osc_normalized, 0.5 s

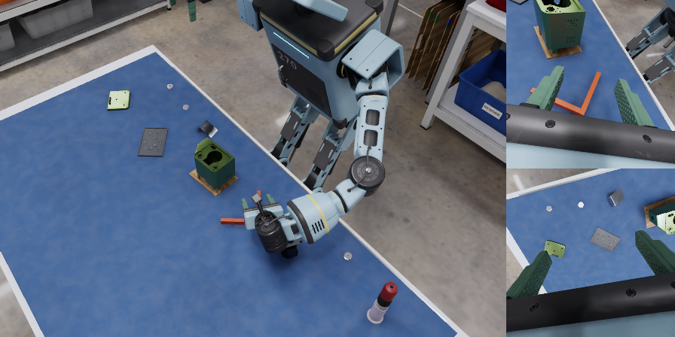R 341 -327 479, 0 0 -100, 0 100 0, 110. L 494 255 161, -40 -80 -45, -90 44 1, 67. Base. Camera 1017 871 1329, -40 -48 -78, -78 63 1

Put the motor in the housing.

[0.000, 0.000, 0.000, 0.000, 0.000, 0.000, -1.00, -0.034, 0.238, -0.072, 0.481, -0.118, 0.178, 0.13, 0.000, 0.000, 0.000]
